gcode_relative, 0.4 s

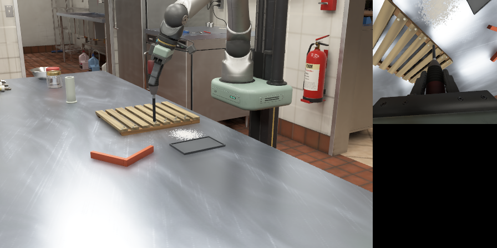R 580 276 180, 28 -21 -94, 62 78 1, 35. Base. Camera 1147 1540 455, -46 -84 -30, -88 48 0

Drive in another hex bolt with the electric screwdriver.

G91 G1 X-0.6 Y-0.1 Z-4.1 A0.0 B0.0 C0.0 S25.3
